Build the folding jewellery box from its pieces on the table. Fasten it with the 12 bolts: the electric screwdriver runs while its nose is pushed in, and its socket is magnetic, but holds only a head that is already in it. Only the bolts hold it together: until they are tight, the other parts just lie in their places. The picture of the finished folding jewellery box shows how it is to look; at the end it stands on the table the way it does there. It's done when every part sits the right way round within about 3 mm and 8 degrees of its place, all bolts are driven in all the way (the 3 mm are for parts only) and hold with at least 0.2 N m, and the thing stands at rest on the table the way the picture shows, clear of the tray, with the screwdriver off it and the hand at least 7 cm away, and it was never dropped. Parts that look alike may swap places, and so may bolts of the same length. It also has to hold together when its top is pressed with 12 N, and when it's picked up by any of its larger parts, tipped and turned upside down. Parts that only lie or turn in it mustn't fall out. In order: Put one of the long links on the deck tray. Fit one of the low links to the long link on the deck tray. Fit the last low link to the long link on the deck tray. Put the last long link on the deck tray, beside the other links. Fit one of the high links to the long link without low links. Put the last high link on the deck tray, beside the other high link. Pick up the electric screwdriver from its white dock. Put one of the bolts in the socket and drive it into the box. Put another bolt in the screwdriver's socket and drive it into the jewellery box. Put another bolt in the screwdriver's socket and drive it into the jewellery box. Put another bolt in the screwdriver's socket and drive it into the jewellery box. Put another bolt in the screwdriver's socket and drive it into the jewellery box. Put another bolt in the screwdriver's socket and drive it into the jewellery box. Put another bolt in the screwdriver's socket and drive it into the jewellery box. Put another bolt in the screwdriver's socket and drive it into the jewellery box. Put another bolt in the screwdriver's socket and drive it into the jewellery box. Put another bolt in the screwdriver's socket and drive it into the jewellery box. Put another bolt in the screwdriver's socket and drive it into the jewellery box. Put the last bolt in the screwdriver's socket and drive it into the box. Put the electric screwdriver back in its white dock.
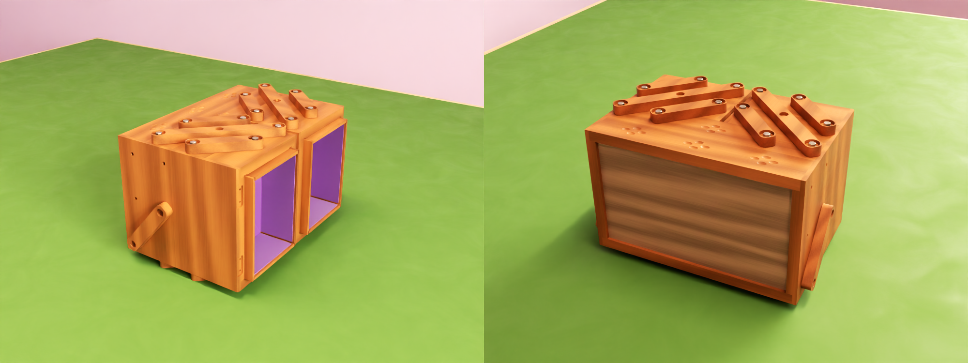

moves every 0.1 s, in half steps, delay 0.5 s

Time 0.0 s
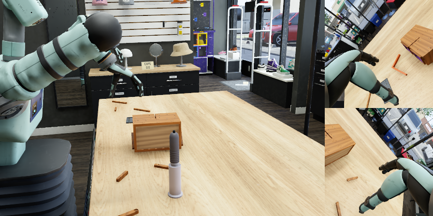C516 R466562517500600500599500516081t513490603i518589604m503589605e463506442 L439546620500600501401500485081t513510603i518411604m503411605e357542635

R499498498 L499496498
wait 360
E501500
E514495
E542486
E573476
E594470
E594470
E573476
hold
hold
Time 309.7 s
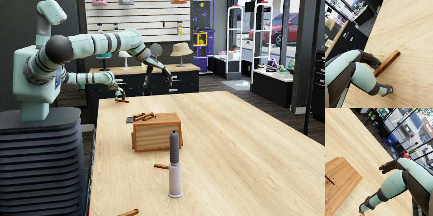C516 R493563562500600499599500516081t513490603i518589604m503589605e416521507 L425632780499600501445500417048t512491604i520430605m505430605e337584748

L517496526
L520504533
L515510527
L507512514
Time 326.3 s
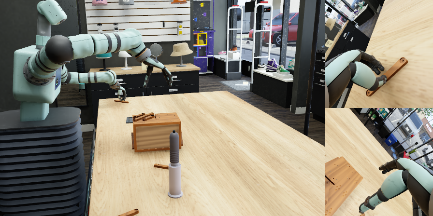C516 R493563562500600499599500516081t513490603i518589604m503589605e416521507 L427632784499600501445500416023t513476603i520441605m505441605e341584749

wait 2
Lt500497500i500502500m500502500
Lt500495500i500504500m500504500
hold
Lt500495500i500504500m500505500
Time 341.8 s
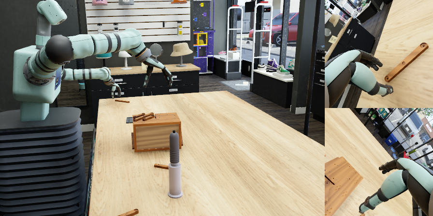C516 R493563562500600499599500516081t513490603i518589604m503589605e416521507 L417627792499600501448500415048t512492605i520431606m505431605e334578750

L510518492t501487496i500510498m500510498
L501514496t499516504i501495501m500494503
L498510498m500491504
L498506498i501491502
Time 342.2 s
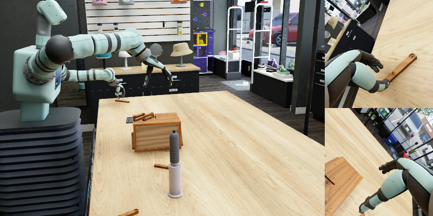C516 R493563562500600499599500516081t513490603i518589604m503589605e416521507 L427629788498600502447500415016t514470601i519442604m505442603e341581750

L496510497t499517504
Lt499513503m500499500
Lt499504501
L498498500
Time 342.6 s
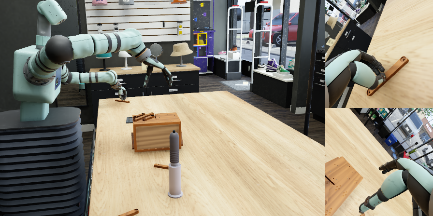C516 R493563562500600499599500516081t513490603i518589604m503589605e416521507 L428632787499600502447501415013t514468601i520443604m505442604e343584749

Lt500501500
hold
Lt500499500m500501500
Lt500495500i500504500m500505500
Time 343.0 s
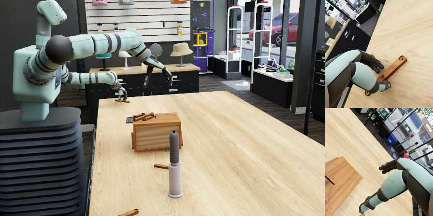C516 R493563562500600499599500516081t513490603i518589604m503589605e416521507 L428633787499600501447500415030t513482605i520439605m505440605e343584749

hold
Lt500495500i500504500m500505500
Lt500494500i500504500m500505500
Li500504500m500505500
Lt500494500i500504500m500505500
Lt500493499i500504500m500505500
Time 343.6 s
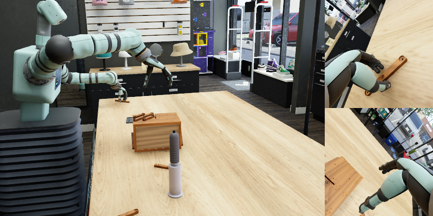C516 R493563562500600499599500516081t513490603i518589604m503589605e416521507 L428633786499600501447500415029t513482605i520440605m505441605e343584749

Lt500493499i500504500m500505500
Lt500495499i500504500m500506499
Lt500499499i500504500m500500499
Li500505500
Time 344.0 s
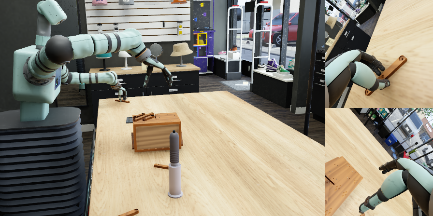C516 R493563562500600499599500516081t513490603i518589604m503589605e416521507 L428633786499600501447500415017t513477605i520446605m505448605e343584749

Lt500495499i500501500m500503499
Lt500492498i499501499m500505499
hold
hold
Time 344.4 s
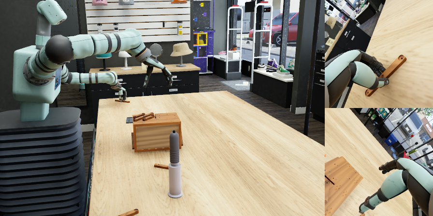C516 R493563562500600499599500516081t513490603i518589604m503589605e416521507 L428633786499600501447500415011t513474605i520450605m506452606e343584749

hold
Li500502499
hold
Lt501493499
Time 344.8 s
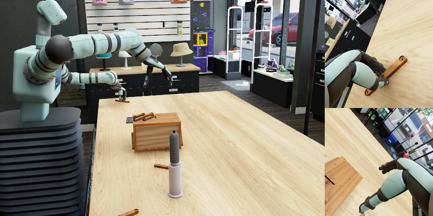C516 R493563562500600499599500516081t513490603i518589604m503589605e416521507 L428633787499600501447501415010t513474605i520451605m506452606e343584749

hold
hold
hold
hold
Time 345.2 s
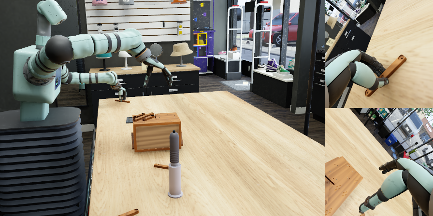C516 R493563562500600499599500516081t513490603i518589604m503589605e416521507 L428633787499600502447501415010t513474604i520451605m506452606e343584749

hold
Lm499505498
hold
hold
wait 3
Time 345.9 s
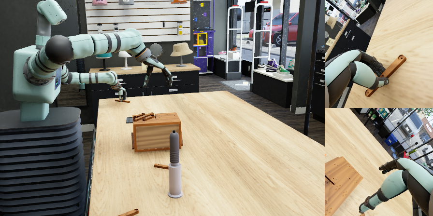C516 R493563562500600499599500516081t513490603i518589604m503589605e416521507 L428633787499600501447501415010t513474605i520450605m506452606e343584749

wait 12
L498494500
L498478498
L498454498
L498430500500502500500t500493498
L498412500500504500500i500502500
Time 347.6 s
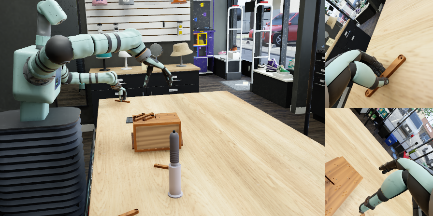C516 R493563562500600499599500516081t513490603i518589604m503589605e416521507 L428633787499600501447500415010t513474605i520450605m505452606e343584749

L498402500
L498400500500504500500
L496402499i499502499
L494406499500502500500t499494498
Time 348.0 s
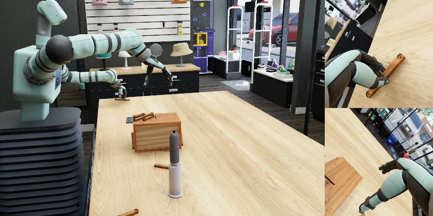C516 R493563562500600499599500516081t513490603i518589604m503589605e416521507 L428627786499600501447501415010t513474605i520450605m505452606e342580751

L496414499498504500500
L498428500
L498448500
L498466500
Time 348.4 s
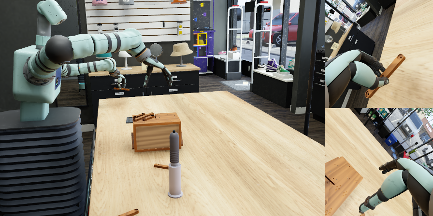C516 R493563562500600499599500516081t513490603i518589604m503589605e416521507 L428609787499600502445501417010t513474605i520450606m505452606e341572754

L498482498
L498492498
hold
L498498500
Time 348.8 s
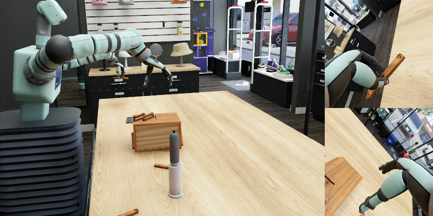C516 R493563562500600499599500516081t513490603i518589604m503589605e416521507 L428589787499600501443500418010t513474605i520450605m505452606e342560757

hold
hold
B500499500
B500495500
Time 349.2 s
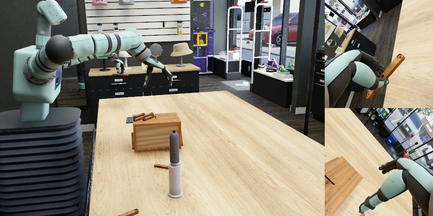C516 R493563562500600499599500516081t513490603i518589604m503589605e416521507 L428586787499600501443500418010t513474605i520450605m505452606e342559757

B500489500
L499494494502502500500 B500482500
B500475500
B500469500
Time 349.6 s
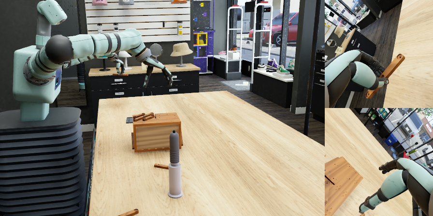C516 R493563562500600499599500516081t513490603i518589604m503589605e416521507 L428586787499600501443500418010t513474605i520450605m505452606e342559757

B500463500
B500457501
B501452501
B501447500
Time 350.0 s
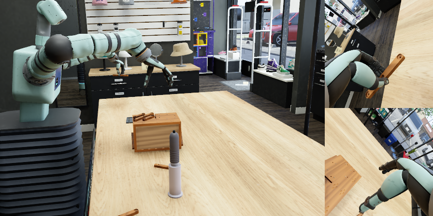C516 R494563557500600499599500516081t513490603i518589604m503589605e417521499 L429587781499600501442500418010t513474605i520450605m505452606e343559750

L499494496 B500442500
B500439500
B500436500
B500433501
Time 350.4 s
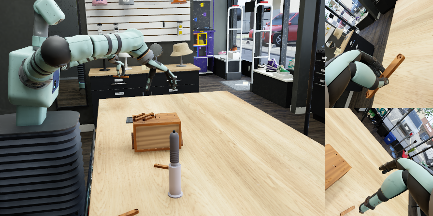C516 R497563540500600499599500516081t513490603i518589604m503589605e421521481 L431587764499600501442500418010t513474605i520450605m505452606e346559731

B501431501
B501429500
B500428500
B500429500
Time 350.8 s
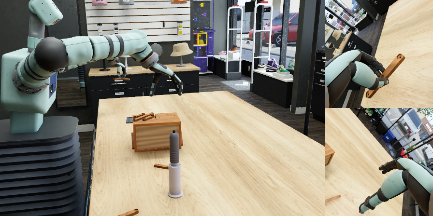C516 R502563514500600499599500516081t513490603i518589604m503589605e425521454 L436586738499600501442501418010t513474605i520450605m505452606e350559705

B500430500
B500431501
B501432501
B501435500
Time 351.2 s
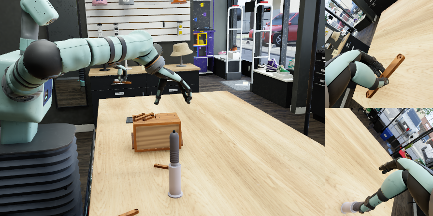C516 R507563484500600499599500516081t513490603i518589604m503589605e431521424 L441587708499600501443500418010t513474605i520450605m505452606e356559674

B500438500
B500442500
B500447501
B500451501
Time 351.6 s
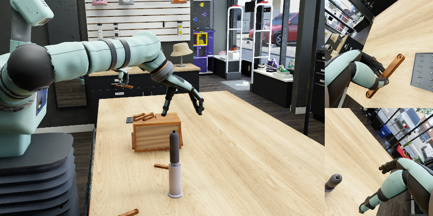C516 R512563453500600499599500516081t513490603i518589604m503589605e436521394 L445586677499600501443501418010t513474605i520450605m505452606e361559644

B500456500
B501462500
B501468500
B500474500
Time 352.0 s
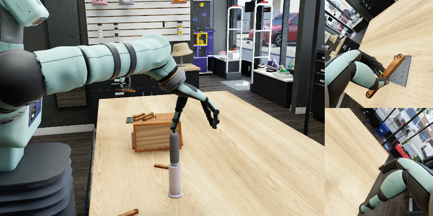C516 R517563426500600500599500516081t513490603i518589604m503589605e441521368 L450586650499600502443501418010t513474605i520450605m505452606e365559618

B500480500
B500487500
B500494500
hold
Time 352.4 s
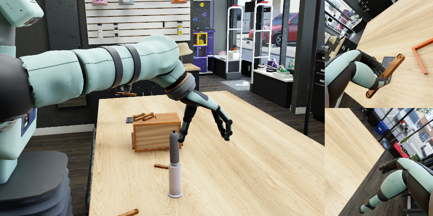C516 R520563408500600500599500516081t513490603i518589604m503589605e444521351 L453586632499600502443501418010t513474605i520450605m505452606e368559601

hold
hold
hold
hold
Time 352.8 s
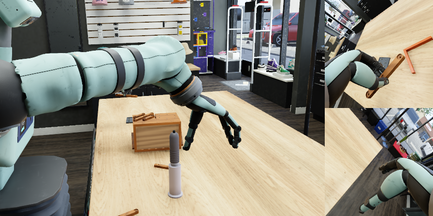C516 R522563400500600500599500516081t513490603i518589604m503589605e445521345 L455586624499600502443501418010t513474605i520450605m505452606e369559595

hold
hold
hold
hold
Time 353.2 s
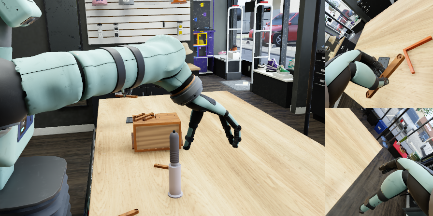C516 R522563401500600499599500516081t513490603i518589604m503589605e445521345 L455586625499600501443500418010t513474605i520450605m505452606e369559595

hold
hold
hold
hold
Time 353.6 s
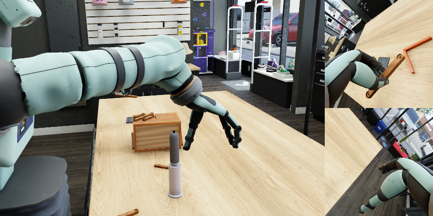C516 R522563401500600499599500516081t513490603i518589604m503589605e445521345 L455586625499600501443501418010t513474605i520450605m505452606e369559595

Lt499494499
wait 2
L504490493
L514482482i500501500
L531472468500502500500
L551466453500504500500
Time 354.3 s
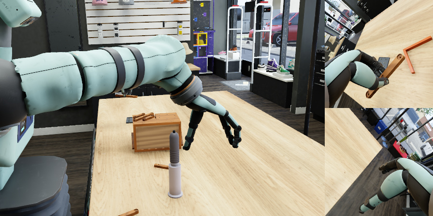C516 R522563401500600499599500516081t513490603i518589604m503589605e445521345 L455586625499600501443501418010t512474605i520450605m505452606e369559595

L563474444500504500500
L566492438500506498500e563484503
L566506438498506498500
L566516438
